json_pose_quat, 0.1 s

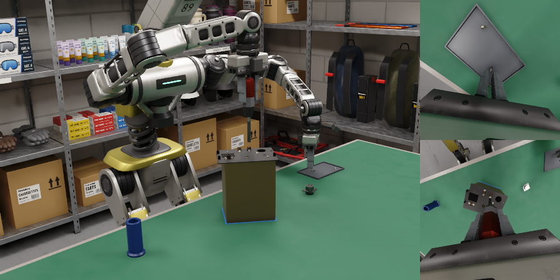R 413 45 1109, 0 0 -100, 9 100 0, 33. L 345 423 790, 0 1 -100, 52 -86 0, 9. Base. Camera 1397 -947 1420, -73 62 -30, 66 75 -4
{"right": {"position": [0.413, 0.045, 1.109], "rotation": [0.002, 0.043, 0.999, -0.001], "gripper": 0.033}, "left": {"position": [0.345, 0.423, 0.790], "rotation": [0.003, -0.964, -0.267, -0.001], "gripper": 0.009}, "base": [0.000, 0.000, 0.000]}

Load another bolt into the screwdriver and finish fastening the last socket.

{"right": {"position": [0.412, 0.045, 1.111], "gripper": 0.023}, "left": {"position": [0.346, 0.423, 0.783], "rotation": [0.003, -0.965, -0.263, -0.001]}}
